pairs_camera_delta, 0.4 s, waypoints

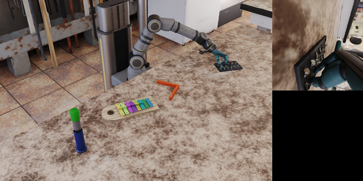R 536 -149 1830, 16 97 -21, 98 -12 17, 4, tips 13 27 105, 13 52 106, 5 37 63. Base. Camera 967, -3 -82 -58

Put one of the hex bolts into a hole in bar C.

position x=+0 y=+4 z=-2 rotation rx=+0.3 ry=+0.5 rz=-0.8 grip=+1 thumb thumb_x=+0 thumb_y=+0 thumb_z=+0 index index_x=+0 index_y=-1 index_z=+0 middle middle_x=+0 middle_y=+0 middle_z=+0 | base forward=+0 left=+0 turn_left=+0.0
